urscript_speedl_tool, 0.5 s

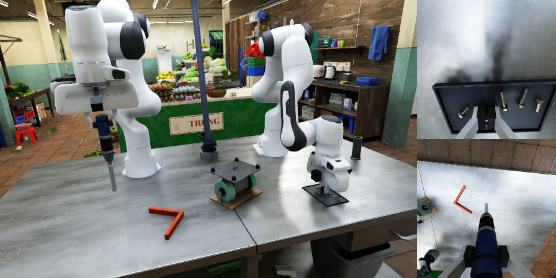R -293 163 687, 0 100 0, -94 0 -34, 31. L 427 522 916, 0 100 0, 23 0 -97, 3. Camera 541, -1 31 95, 100 5 0

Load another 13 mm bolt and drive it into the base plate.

speedl(in_tool([-0.008, -0.151, 0.001, 0.21, 0.03, -0.08]), a=5) # right
rq_move(255) # right
speedl(in_tool([-0.024, -0.011, -0.135, 0.00, -0.23, 0.00]), a=5) # left
rq_move(255) # left
